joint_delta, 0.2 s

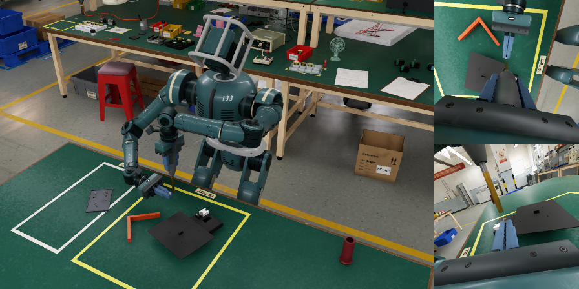R joints 33 40 -55 90 -36 46 -93, 452 -33 100, 9 99 -4, 99 -10 -10, 2. L joints 100 12 -85 85 -81 98 -26, 451 -7 257, -1 -1 -100, -98 17 0, 37. Torso joints 351. Base. Camera 1550 816 1202, -74 -42 -53, -49 87 -1

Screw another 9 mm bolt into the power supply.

R477476524491498509428498 L501500501500500501500463 B500500500
